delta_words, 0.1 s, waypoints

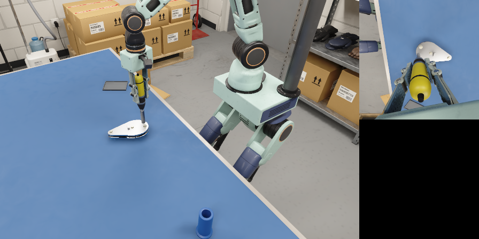R -140 586 840, 0 100 0, -66 0 -75, 33. Camera 752, 1 64 77, 100 -1 0

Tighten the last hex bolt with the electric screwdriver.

R up 10 cw 1 close 33
